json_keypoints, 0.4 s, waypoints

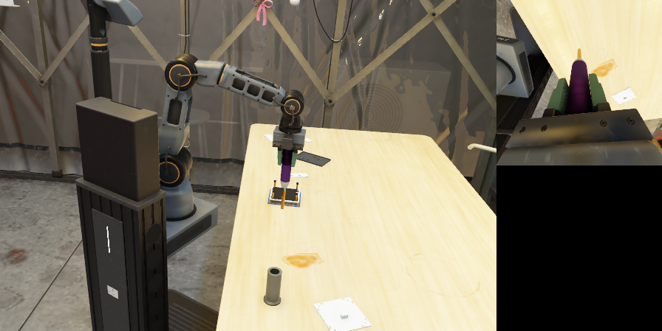R 226 -333 1025, 1 1 -100, 37 -93 0, 32. Base. Camera -990 -941 1613, 77 48 -41, 54 -84 5
{"arm": {"points": [225.3, -333.4, 1144.5, 216.4, -308.6, 1024.6, 235.5, -357.0, 1024.4]}, "base": [0.0, 0.0, 0.000]}

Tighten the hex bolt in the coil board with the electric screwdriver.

{"arm": {"points": [373.1, -263.5, 1129.7, 366.8, -254.7, 1009.8, 381.2, -268.6, 1009.7]}}
